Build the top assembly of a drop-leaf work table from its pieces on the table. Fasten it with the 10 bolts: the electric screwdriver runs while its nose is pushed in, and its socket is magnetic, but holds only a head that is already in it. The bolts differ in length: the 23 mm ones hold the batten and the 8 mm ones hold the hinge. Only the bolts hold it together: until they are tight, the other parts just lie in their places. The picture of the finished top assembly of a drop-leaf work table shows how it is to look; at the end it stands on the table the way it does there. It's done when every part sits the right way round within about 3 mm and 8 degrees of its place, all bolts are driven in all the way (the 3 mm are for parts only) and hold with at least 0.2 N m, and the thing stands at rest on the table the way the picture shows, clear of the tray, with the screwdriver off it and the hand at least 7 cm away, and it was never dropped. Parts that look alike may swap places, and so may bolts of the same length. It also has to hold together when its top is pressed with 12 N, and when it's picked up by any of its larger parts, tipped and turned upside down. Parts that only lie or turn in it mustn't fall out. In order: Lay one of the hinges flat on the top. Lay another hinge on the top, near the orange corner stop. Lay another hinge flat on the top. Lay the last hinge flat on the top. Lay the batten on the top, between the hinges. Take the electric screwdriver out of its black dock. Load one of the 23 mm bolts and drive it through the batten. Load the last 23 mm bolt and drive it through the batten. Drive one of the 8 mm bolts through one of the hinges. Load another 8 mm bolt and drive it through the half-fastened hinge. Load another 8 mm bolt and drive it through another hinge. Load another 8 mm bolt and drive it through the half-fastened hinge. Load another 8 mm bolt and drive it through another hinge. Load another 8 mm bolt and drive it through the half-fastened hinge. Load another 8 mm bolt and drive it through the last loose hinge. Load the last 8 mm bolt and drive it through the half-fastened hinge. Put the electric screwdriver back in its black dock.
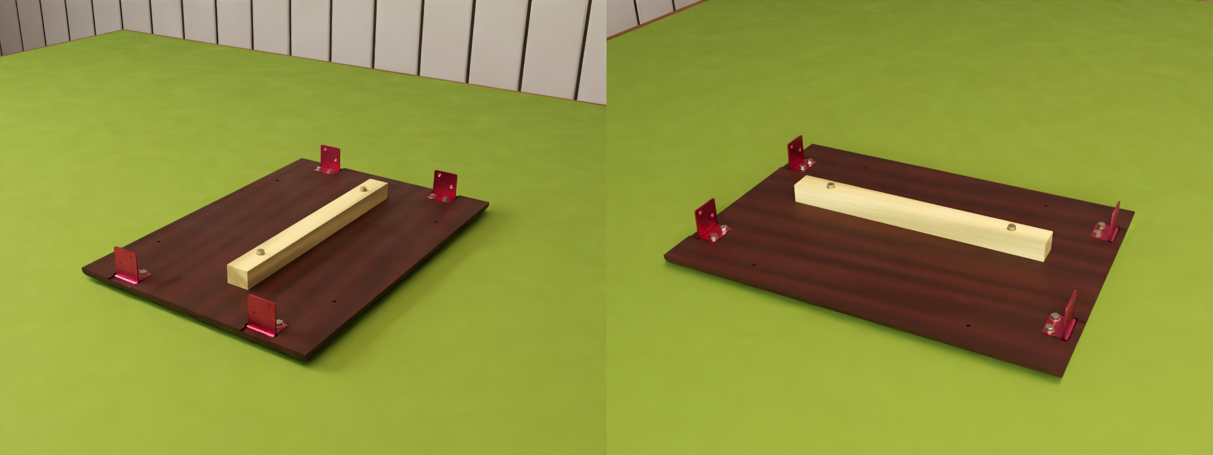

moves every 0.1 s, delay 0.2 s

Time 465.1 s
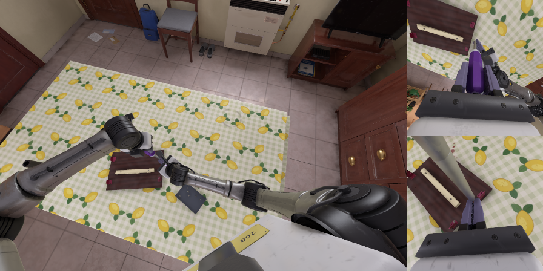C569 R447691289434559545559504581002e551657247 L441643289502600498598498518029e385583231

L500501500
L500501500
L500501500
R500500500 L500501500
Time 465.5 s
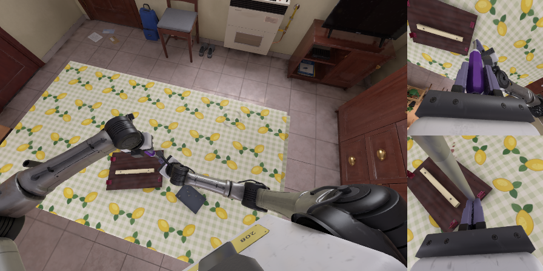C569 R447691289434560545559504581002e551657247 L441644289502600498598498518029e385583232

L500501500
hold
hold
hold
hold
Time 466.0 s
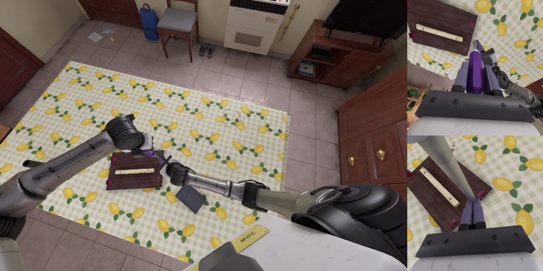C569 R447692289434560545559504581002e552657247 L441645289502600498598498518029e385583232

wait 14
R500500500500500500514
R500500500500500500512
hold
hold
hold
hold
hold
R502501499 L499499500
